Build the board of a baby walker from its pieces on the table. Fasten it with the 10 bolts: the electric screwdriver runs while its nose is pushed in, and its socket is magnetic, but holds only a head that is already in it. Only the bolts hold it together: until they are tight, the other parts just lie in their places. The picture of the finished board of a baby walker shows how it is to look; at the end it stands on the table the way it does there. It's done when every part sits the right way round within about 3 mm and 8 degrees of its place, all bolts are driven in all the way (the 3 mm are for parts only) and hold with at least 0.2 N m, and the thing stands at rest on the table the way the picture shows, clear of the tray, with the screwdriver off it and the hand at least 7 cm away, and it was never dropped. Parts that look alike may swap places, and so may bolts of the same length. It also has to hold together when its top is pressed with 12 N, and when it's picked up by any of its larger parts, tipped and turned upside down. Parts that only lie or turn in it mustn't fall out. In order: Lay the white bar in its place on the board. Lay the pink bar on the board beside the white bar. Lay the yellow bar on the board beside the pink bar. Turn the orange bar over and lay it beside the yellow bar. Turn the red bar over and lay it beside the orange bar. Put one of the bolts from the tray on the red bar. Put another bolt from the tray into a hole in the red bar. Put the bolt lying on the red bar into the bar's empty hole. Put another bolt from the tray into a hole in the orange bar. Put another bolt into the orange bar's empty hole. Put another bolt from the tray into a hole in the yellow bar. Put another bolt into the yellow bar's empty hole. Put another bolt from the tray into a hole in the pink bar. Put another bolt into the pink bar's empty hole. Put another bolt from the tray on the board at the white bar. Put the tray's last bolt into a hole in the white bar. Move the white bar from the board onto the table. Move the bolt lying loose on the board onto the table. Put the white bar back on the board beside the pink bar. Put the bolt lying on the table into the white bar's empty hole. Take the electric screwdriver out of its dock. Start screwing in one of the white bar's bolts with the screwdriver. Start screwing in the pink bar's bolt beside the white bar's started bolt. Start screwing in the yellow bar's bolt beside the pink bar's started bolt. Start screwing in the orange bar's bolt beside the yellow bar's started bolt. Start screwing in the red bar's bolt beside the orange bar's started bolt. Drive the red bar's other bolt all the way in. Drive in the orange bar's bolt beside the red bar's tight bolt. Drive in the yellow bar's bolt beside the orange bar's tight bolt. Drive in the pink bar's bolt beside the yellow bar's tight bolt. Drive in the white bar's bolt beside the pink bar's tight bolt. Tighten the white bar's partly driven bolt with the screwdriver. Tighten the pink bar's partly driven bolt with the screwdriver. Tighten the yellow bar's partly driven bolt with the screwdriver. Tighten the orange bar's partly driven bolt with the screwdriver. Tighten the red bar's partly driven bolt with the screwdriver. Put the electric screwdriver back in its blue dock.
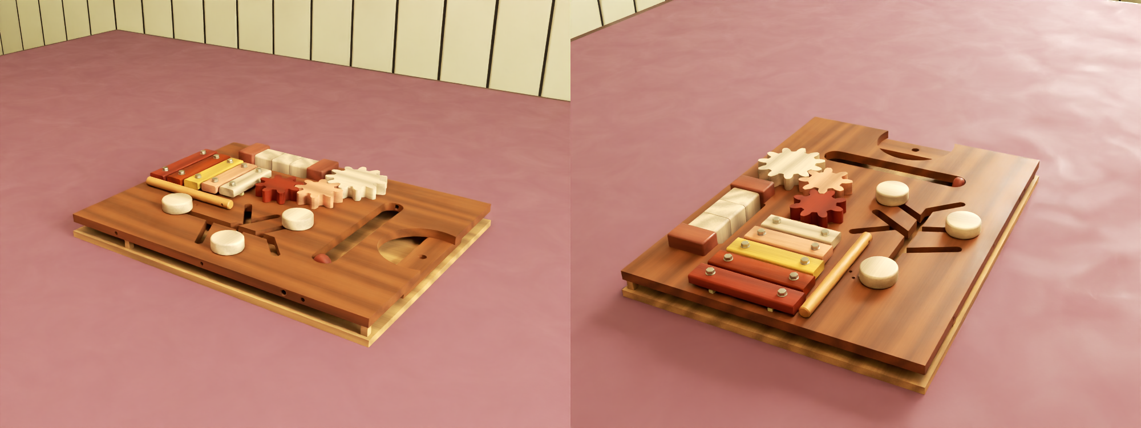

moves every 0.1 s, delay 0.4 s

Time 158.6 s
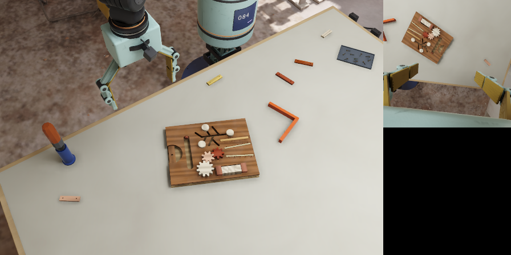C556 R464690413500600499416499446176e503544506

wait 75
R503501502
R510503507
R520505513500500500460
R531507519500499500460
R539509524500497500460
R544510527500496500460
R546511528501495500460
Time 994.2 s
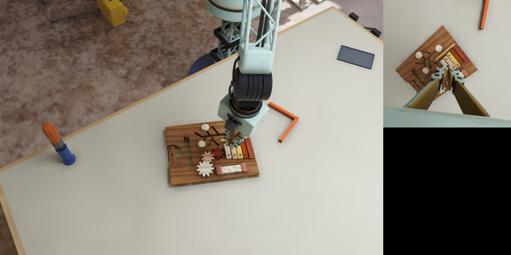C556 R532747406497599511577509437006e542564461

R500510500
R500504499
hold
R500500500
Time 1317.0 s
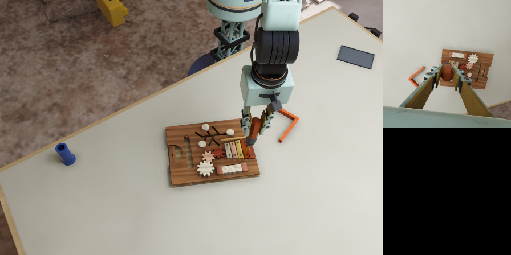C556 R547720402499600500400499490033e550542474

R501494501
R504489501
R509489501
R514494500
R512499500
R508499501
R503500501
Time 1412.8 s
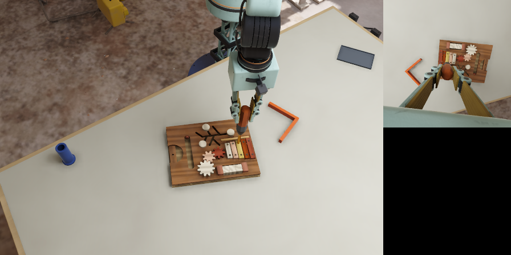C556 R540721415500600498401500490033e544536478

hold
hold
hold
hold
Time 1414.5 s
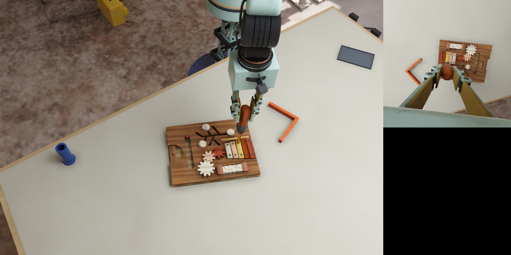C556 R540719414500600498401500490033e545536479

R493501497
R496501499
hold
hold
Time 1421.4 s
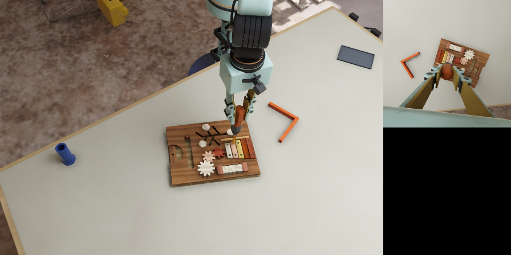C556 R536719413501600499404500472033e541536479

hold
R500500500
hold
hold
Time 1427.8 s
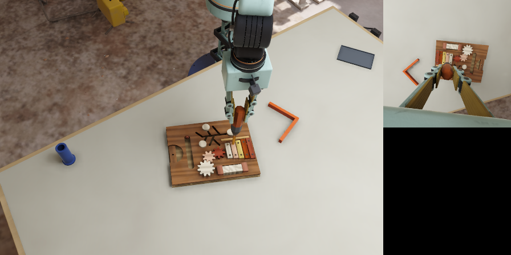C556 R536719413500600498400500490033e541536479

hold
hold
hold
hold
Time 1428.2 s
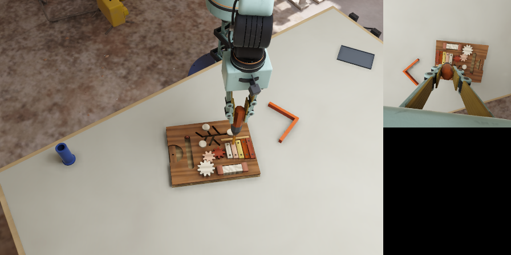C556 R536719413500600498400500490033e541536479

hold
hold
hold
hold
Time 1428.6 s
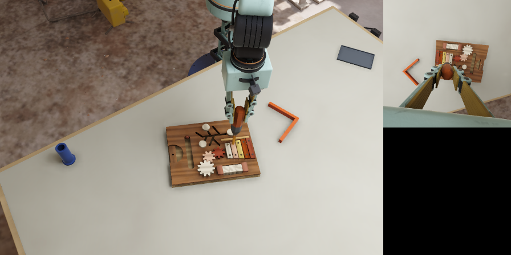C556 R536719413500600498400500490033e541536479

R500501500
R500502500
R500503500
hold
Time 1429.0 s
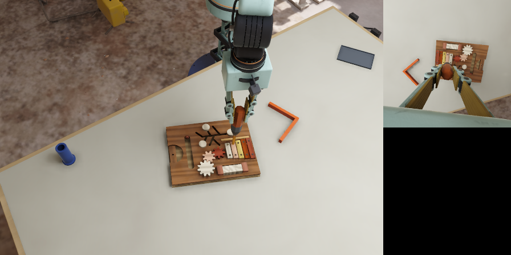C556 R536719413500600498400500490033e541536479

R500503501
R500503501
hold
R500503500
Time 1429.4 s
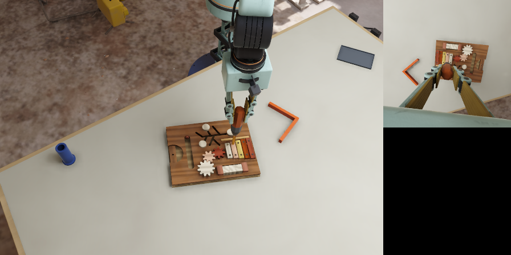C556 R536719413500600498400500490033e541536478

hold
hold
R500503501
R500504501
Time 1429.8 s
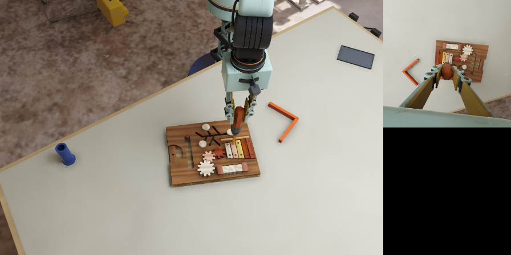C556 R536720413500600498400500490033e541536478

hold
hold
hold
hold
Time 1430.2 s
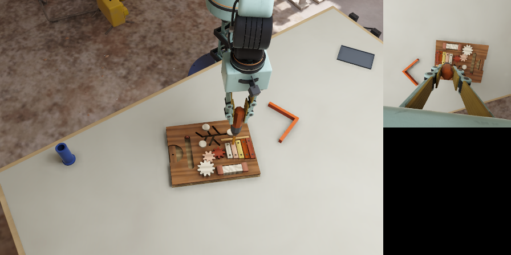C556 R536720413500600498400500490033e541537478

R501504501
hold
hold
R500503501
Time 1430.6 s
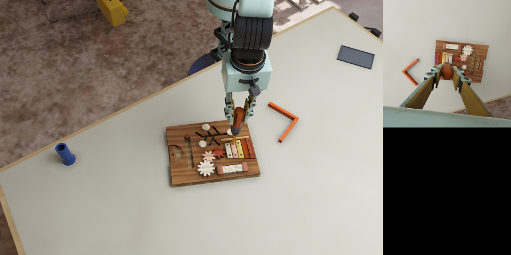C556 R535720413500600498400500490033e541537478

R500504501
hold
hold
hold
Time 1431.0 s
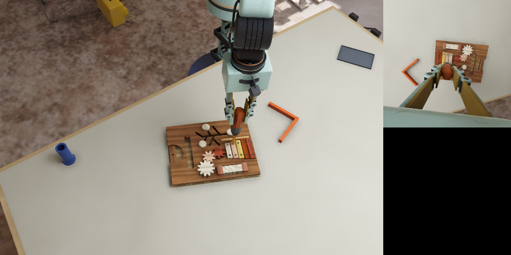C556 R536720413499600498400499490033e542537478

hold
R500505501
R500503501
R500504501
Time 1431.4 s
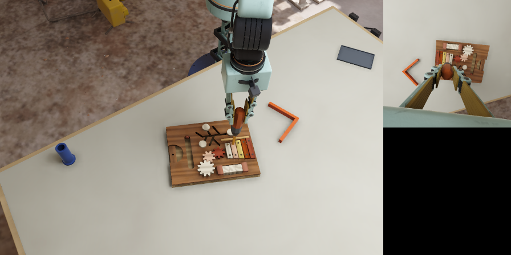C556 R536720413500600498400500490033e541537478

hold
R500503501
R500503501
hold
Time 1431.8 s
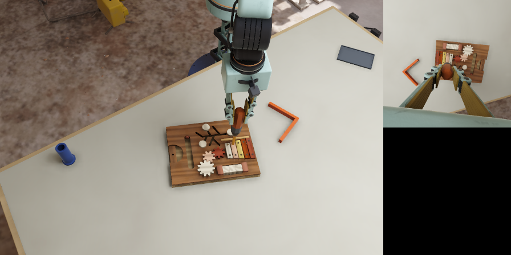C556 R536720413500600498400500490033e541537478

hold
hold
R500504501
hold
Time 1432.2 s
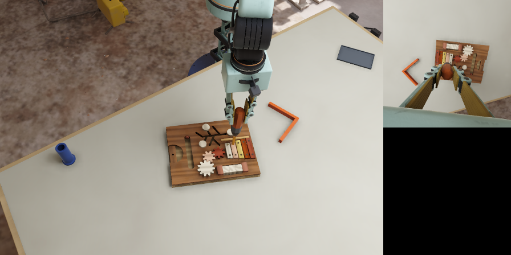C556 R536721413500600498401500489033e541537478

hold
R500504500
hold
hold
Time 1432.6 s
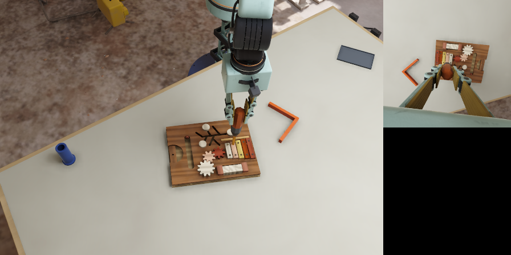C556 R536721413500600498400500490033e541537478

R500505501
hold
hold
R500504501
hold
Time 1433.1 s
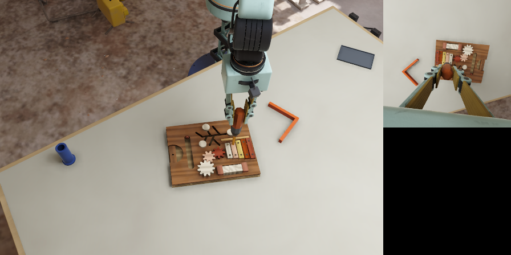C556 R536721413500600499400500490033e541537477

hold
hold
hold
hold
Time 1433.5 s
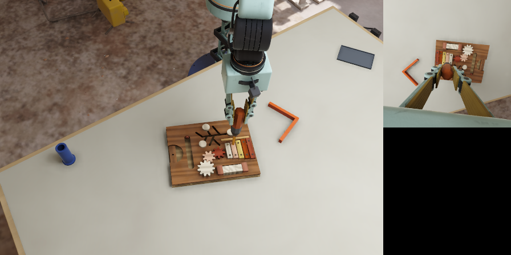C556 R536721413500600499400500490033e541537478

hold
hold
hold
hold
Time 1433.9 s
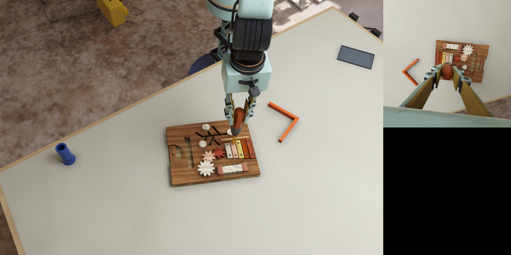C556 R536721413500600498400500490033e541537478

hold
hold
hold
hold
hold
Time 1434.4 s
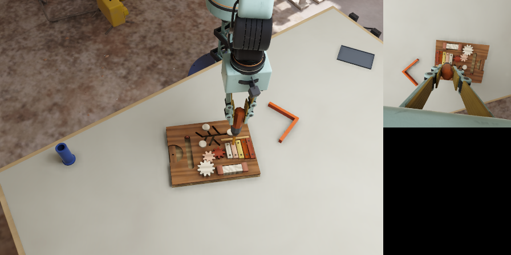C556 R536721413500600498400500490033e541537478

hold
hold
hold
hold
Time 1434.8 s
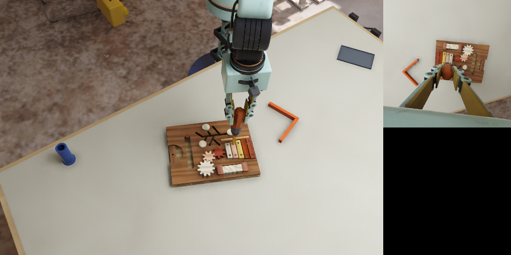C556 R536721413500600498400500490033e541537478

hold
hold
hold
hold
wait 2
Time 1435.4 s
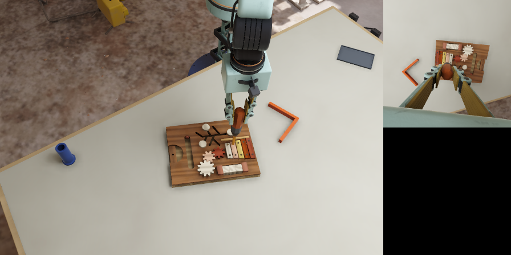C556 R536721413500600498400500490033e541537478

hold
hold
hold
hold
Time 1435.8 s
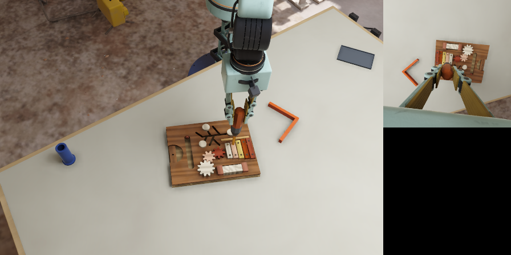C556 R536721413500600498400500490033e541537478

R500501501
R500495501
R498490501
R495489499
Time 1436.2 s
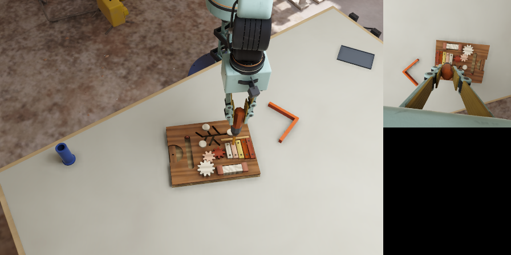C556 R536721413501600498400500490033e541537478

R491489497
R490494496
R491499498
R493501498
